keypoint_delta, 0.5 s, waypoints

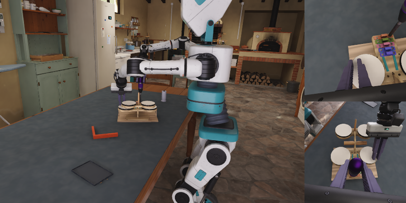R -70 319 1517, -5 79 -61, -100 0 9, 35. L -188 457 1428, -5 87 50, 100 0 10, 13. Base. Camera 1311, 1 29 96, 100 -4 0

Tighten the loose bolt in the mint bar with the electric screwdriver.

R499500501491500500510500499 L501505500505500500496500499 B500500500
